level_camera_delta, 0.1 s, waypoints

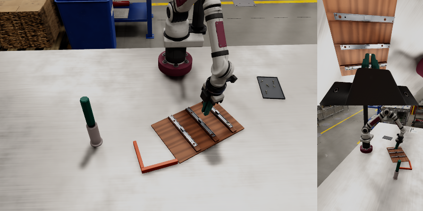R 180 766 711, -8 98 15, -44 -17 88, 6. Camera 1591, 0 72 70, 100 0 0

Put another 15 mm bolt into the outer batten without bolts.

R467500426476492524494
